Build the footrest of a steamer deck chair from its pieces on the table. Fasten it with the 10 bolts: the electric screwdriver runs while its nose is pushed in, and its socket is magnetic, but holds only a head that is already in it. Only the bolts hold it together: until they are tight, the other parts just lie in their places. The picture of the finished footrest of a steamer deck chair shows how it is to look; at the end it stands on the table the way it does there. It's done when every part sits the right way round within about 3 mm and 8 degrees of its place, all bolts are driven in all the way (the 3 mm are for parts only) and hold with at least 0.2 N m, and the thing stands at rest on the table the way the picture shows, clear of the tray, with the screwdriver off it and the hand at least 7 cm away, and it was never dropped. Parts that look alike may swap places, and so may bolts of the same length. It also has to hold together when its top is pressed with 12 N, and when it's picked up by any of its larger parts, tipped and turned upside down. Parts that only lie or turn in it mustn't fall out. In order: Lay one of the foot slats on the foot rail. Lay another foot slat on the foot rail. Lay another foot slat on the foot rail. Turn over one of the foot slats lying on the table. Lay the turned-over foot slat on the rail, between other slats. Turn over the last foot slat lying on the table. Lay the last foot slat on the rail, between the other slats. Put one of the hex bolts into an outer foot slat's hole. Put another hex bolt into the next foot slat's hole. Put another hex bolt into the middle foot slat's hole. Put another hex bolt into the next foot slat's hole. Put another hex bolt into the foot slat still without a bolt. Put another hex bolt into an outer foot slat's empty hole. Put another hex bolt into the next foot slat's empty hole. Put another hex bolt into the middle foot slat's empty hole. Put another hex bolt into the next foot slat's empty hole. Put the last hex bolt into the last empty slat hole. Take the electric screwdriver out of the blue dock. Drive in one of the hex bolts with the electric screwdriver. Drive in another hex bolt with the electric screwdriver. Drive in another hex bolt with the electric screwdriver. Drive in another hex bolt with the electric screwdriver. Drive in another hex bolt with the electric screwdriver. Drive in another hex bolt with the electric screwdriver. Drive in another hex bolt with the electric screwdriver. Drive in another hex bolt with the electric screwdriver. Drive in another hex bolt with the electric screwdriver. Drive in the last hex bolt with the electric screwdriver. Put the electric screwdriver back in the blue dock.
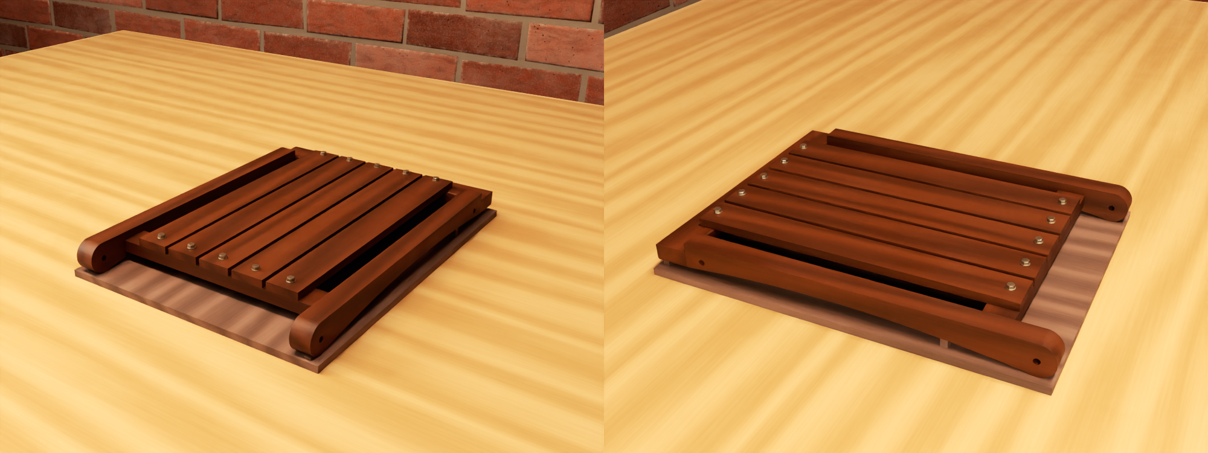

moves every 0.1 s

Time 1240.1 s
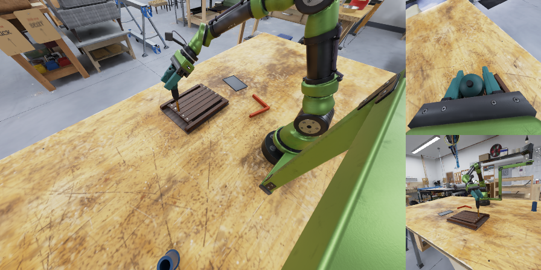C555 R464581372430564469460502592041e560510347

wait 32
R500500501
R501501502
R501501502
R501502500
R500503499
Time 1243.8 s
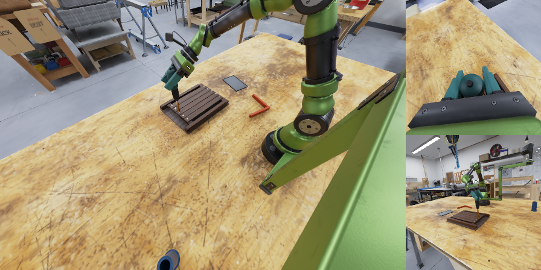C555 R465582373430564469460502592041e560510348

R500505499
R501505500
R501505500
R500505500
hold
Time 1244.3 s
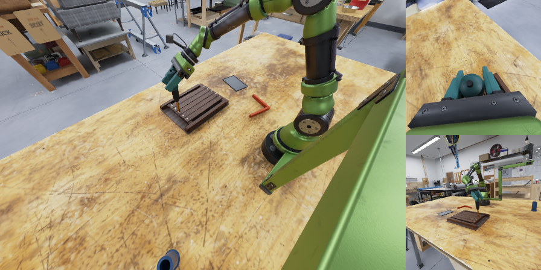C555 R465583373430564469460501592041e559510348

hold
hold
hold
hold
hold
